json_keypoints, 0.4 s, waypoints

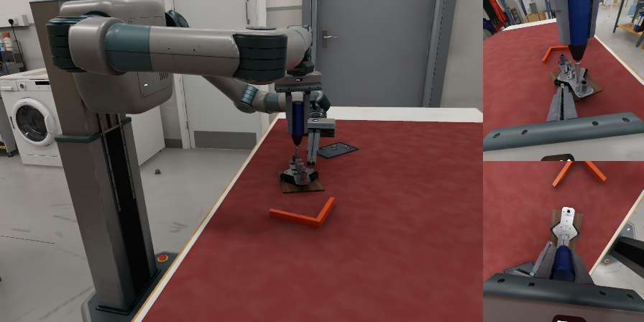R 529 87 156, -1 0 -100, -95 -30 1, 34. L 569 123 40, 0 -85 -53, -100 0 0, 3. Base. Camera 672 -957 488, -28 88 -38, 96 27 -6
{"right": {"points": [530.2, 86.6, 276.0, 555.2, 95.2, 155.9, 503.4, 78.7, 156.2]}, "left": {"points": [568.8, 224.9, 103.4, 557.5, 123.0, 39.9, 580.4, 123.1, 39.9]}, "base": [0.0, 0.0, 0.000]}

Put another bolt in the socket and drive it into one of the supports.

{"right": {"points": [530.5, 86.6, 272.6, 550.8, 93.5, 152.5, 508.6, 80.1, 152.7]}, "left": {"points": [567.7, 221.0, 83.9, 557.8, 119.0, 20.7, 577.8, 119.0, 20.6]}}
